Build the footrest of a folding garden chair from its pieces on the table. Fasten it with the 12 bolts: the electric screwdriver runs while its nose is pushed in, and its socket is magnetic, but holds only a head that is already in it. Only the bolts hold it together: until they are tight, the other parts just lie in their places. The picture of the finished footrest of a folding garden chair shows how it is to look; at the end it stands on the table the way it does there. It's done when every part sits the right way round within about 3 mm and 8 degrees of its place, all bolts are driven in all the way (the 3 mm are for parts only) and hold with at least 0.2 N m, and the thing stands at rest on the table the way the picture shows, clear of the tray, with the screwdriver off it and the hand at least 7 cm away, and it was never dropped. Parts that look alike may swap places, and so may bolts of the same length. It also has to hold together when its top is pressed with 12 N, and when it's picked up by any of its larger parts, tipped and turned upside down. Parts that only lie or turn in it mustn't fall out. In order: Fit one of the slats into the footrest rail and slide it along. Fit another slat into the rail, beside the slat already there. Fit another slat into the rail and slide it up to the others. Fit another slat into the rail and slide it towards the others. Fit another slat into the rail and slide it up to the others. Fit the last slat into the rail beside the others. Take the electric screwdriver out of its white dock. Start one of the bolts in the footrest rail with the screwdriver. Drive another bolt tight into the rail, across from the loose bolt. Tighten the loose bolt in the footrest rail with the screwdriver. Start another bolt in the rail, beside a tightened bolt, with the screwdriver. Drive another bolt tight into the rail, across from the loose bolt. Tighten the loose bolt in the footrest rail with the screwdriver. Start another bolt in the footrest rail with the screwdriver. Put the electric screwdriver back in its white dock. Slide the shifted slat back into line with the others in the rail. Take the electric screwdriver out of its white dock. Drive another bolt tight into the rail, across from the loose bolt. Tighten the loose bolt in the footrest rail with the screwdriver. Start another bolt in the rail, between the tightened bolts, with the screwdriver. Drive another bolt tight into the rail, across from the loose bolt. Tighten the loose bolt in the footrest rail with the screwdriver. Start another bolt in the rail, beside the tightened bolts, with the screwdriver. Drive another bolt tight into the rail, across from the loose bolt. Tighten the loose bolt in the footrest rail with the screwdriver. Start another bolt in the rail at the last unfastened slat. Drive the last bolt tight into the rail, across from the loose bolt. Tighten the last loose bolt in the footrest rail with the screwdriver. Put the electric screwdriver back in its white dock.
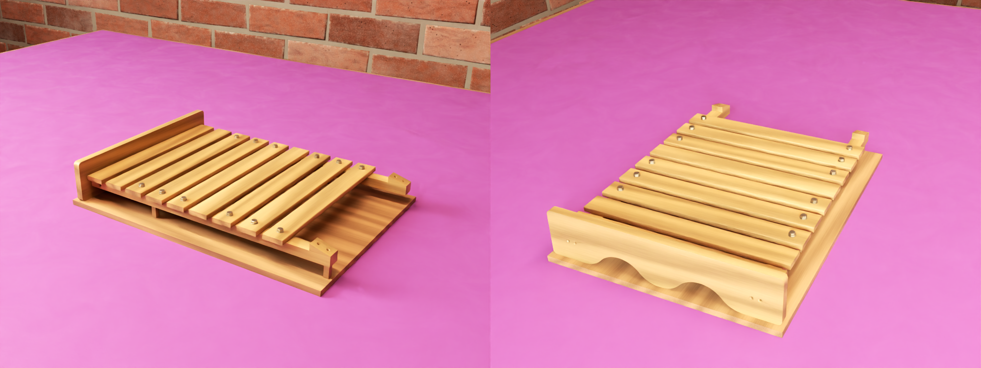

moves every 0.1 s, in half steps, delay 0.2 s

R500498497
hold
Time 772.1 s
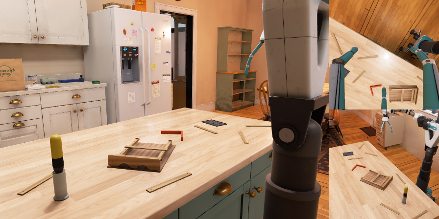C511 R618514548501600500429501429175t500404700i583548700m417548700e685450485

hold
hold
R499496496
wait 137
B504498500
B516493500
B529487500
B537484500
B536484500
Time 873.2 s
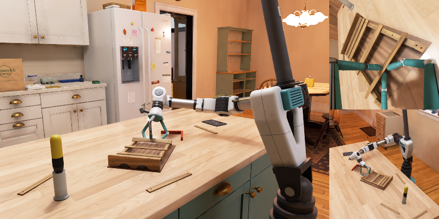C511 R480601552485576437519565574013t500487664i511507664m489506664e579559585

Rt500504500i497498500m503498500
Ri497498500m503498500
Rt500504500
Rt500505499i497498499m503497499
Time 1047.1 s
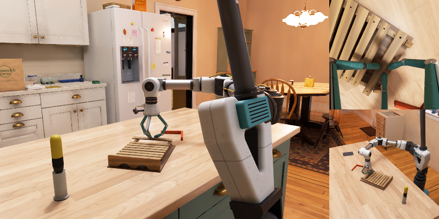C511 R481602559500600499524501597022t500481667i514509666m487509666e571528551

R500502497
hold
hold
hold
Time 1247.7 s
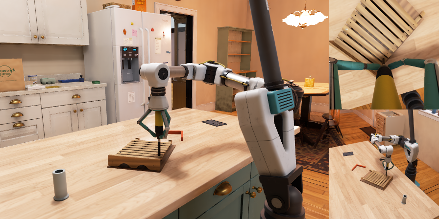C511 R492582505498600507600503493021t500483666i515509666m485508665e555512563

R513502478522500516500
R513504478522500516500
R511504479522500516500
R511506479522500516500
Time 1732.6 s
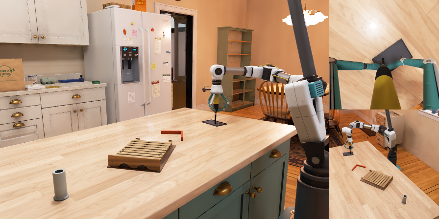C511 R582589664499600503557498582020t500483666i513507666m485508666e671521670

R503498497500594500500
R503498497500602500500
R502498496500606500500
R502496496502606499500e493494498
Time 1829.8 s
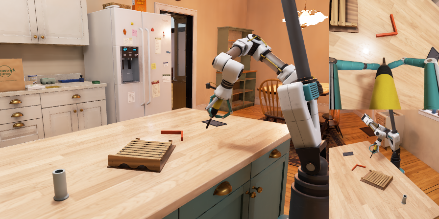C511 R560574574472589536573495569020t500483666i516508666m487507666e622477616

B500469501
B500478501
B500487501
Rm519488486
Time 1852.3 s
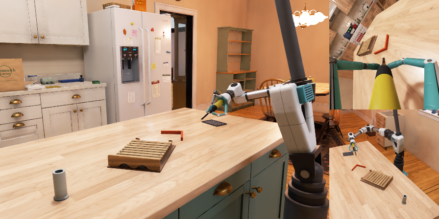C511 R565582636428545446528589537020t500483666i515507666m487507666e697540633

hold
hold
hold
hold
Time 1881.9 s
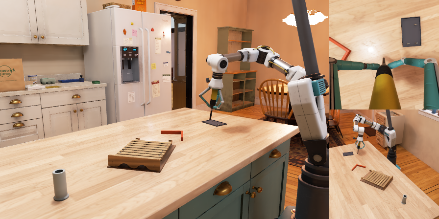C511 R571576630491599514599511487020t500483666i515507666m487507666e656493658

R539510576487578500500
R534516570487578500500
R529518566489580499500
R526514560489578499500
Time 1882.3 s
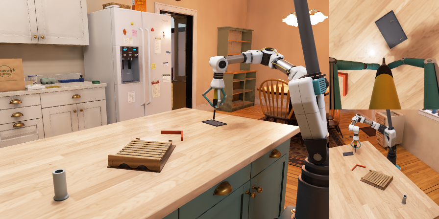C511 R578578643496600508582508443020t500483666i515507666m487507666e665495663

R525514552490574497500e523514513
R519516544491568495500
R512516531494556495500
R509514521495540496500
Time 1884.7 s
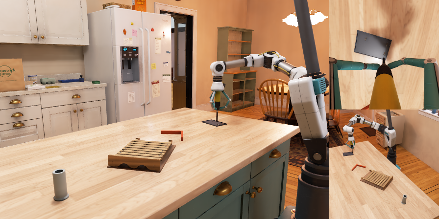C511 R583584656501600500532500405020t500483666i515507666m487507666e670499667

R504506502
R506506501
R506506501
R506506501
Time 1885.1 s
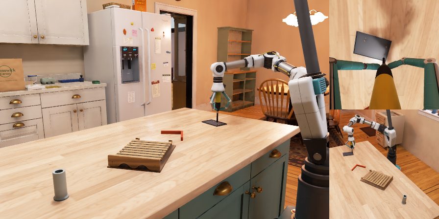C511 R584586657501600500532500405020t500483666i515507666m487507666e671500667

R506506501500502500500
R507506502
R506504501
R503502500
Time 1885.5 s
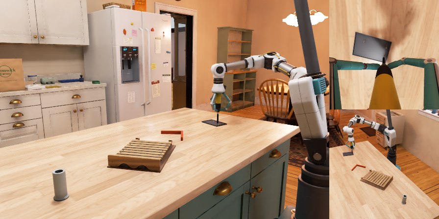C511 R585588657501600500531500405020t500483666i515507666m487507666e672501668

R500500497
R499500498
R500500497
R500500497
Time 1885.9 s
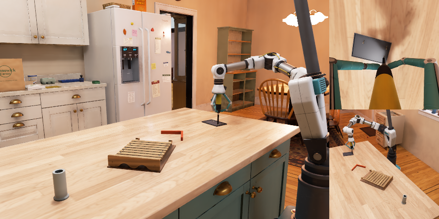C511 R585589658501600500531500405020t500483666i515507666m487507666e672501668

R500500497
R499500496
R500496497
hold
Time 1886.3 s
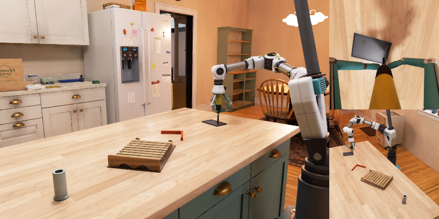C511 R585590658501600500531500405020t500483666i515507666m487507666e672502668

hold
hold
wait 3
R500496497500486500500
R500498497500468500500
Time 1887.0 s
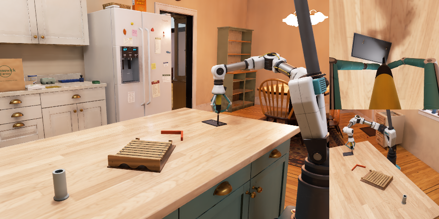C511 R585590658501600500531500405020t500483666i515507666m487507666e672502668

R500498497500440500500
R500498497500416500500
R500498497500398500500
R502498496500390500500e502516506
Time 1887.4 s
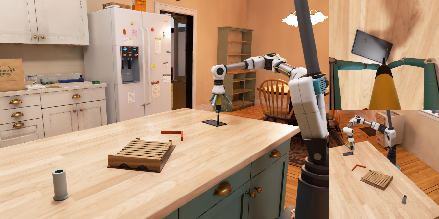C511 R585590658501600500545500411020t500483666i515507666m487507666e672503668

R503498498501388502500
R503498498501388502500
R502498499500388500500
R503496498500388500500e502514503
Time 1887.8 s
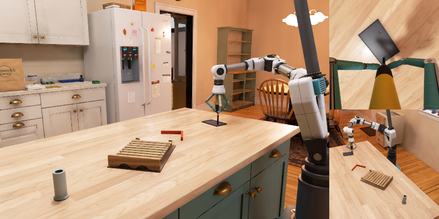C511 R586590658500600501592500460020t500483666i515507666m487507666e673506669

R500496497500388500500
R503496498500386500500
R502498499500386500500
R500498500500388500500e505514506
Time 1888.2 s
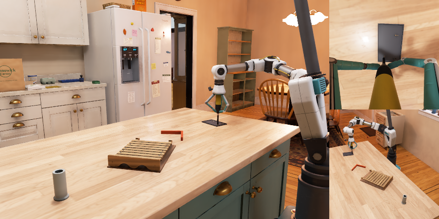C511 R586589658500600501597500524020t500483666i515507666m487507666e673508670

R500496500500388500500
R500496500501388502500
R500496500500386500500
R502496499500386500500e502514503
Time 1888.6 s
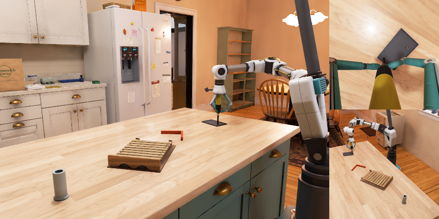C511 R586590658499600500562500579020t500483666i515507666m487507666e674510671

R500496497500386500500
R499498498500388500500
R499498498500400500500
R499498498500420500500
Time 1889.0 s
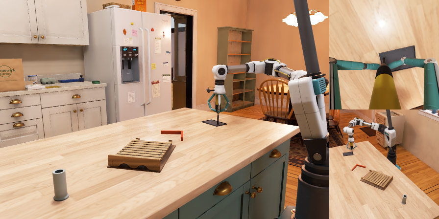C511 R586590658499600500500500600020t500483666i515507666m487507666e675512671

R500498497500446500500e501504502
hold
R500496497
R500492497
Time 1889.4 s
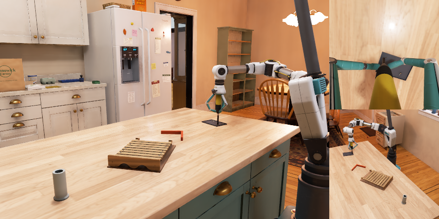C511 R586590659499600499460500591020t500483666i515507666m487507666e675513672

R502488499i473482476
R504484505
R506480508i473482477
R510480513
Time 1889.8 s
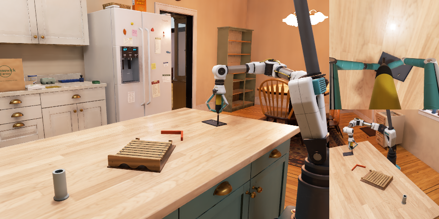C511 R586589659499600499455500589020t500483666i515507666m487507666e675512672

R507484509
hold
R502492499
hold
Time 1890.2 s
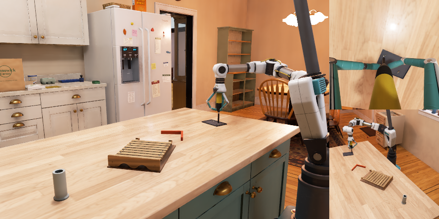C511 R587587661499600499455500589020t500483666i515507666m487507666e676512672

hold
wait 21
R500494497501508502500
R502494496501520502500
R504494495500538500500
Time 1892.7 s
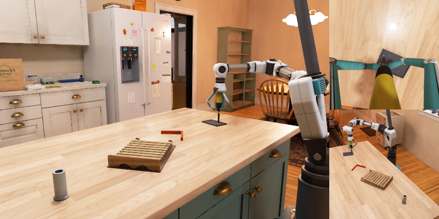C511 R587587661499600499456500590020t500483666i515507666m487507666e677512672

R504494492500554500500
R505494491500568500500
R506494488502578499500e502492499
R509496488502580499500
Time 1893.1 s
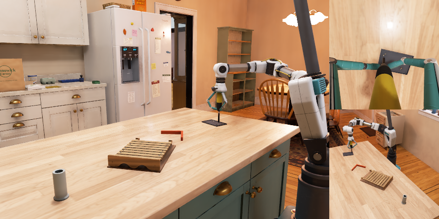C511 R587587661499600500477500597020t500483666i515507666m487507666e677511672

R506496488500576500500
R504496492501564502500
R504496492501548502500
R504498495500530500500
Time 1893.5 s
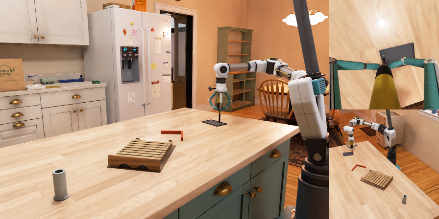C511 R589586659499600501526500597020t500483666i515507666m487507666e677510672

hold
hold
hold
hold
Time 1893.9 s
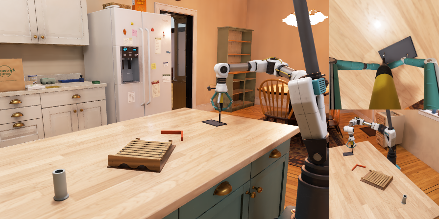C511 R589587659499600501538500592020t500483666i515507666m487507666e678510672

hold
hold
hold
Ri473482476
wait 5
R499496496
R495498496
R492500496500498500500
R489500496
R489500496500496500500e488498497
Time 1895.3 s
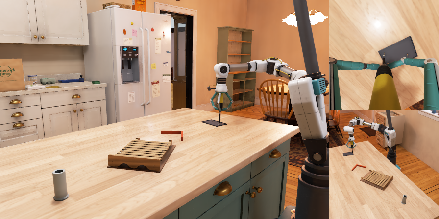C511 R589587659499600500538500592020t500483666i515507666m487507666e677510671

R486500495
R489500496
R492502496
R498502497
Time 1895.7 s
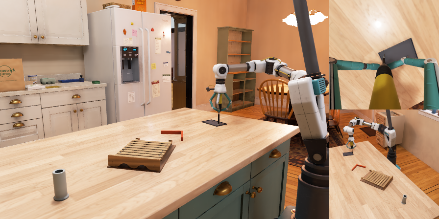C511 R586588658499600500537500593020t500483666i515507666m487507666e675509671

R500500497
R502500496
R500500497
R500500497
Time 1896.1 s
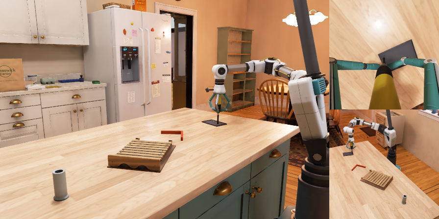C511 R586589658499600500537500593020t500483666i515507666m487507666e674510671

R500500497
R500496497
hold
Ri473482477
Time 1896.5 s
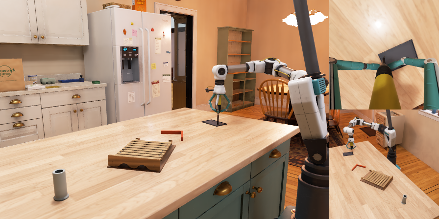C511 R586590658499600500537500593020t500483666i515507666m487507666e674510671

hold
Ri473482476
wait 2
R500496497500494500500
R500496497500480500500
R500498497500462500500
R500498500501442502500
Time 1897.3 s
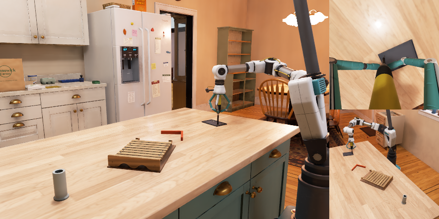C511 R586590658499600500535500594020t500483666i515507666m487507666e674510671

R500498500501426502500
R500498500500416500500
R500498497500418500500e500510503
R500498497502432499500
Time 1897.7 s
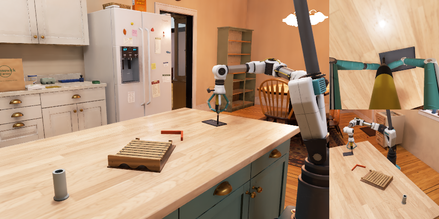C511 R586590659498600500502500600020t500483666i515507666m487507666e675512672

R500498497502450499500
R500498497500472500500
R499496498500486500500
R499492498
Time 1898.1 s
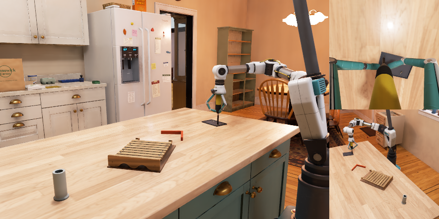C511 R586590659499600500464500593020t500483666i515507666m487507666e675512672

R502488499
R504484502
R508482504
R512480509
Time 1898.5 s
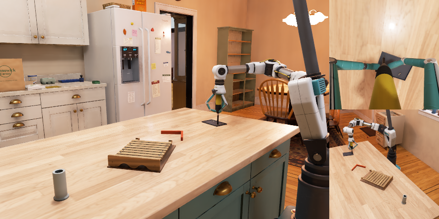C511 R586589659499600500461500592020t500483666i515507666m487507666e675512672

R512482509
hold
hold
hold
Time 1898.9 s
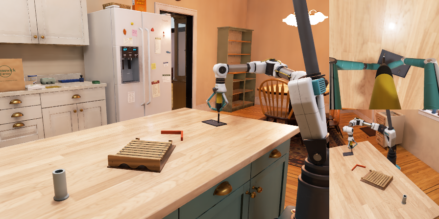C511 R587587661499600500461500592020t500483666i515507666m487507666e677512672

hold
Ri473482477
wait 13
R503494500498506504500
R507492502492516509500
R515488506485528517500
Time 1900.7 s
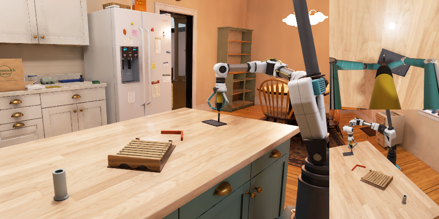C511 R587587661499600500462500592020t500483666i515507666m487507666e677512672

R523484510478540524500
R529486515470550530500
R533492517463556531500e617544508
R533500517458558530500i473481476
